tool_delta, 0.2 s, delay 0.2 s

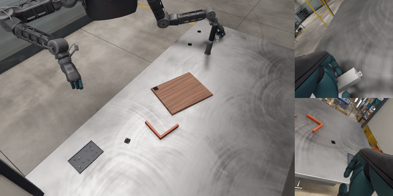R -359 789 747, 0 100 0, 54 0 -84, 7, tips 17 31 107, 18 63 108, 6 43 74, -10 41 66. L 562 964 1461, -5 100 0, -100 -5 3, 25, tips 17 -19 106, 17 -74 108, 6 -43 74, -10 -40 66. Base. Camera 962, 0 76 65, 100 0 0

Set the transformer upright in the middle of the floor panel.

R500500500t500500500i500500500m500500500r500500500 L499499502506500499501t500500500i500500500m500500500r500500499 B500500500
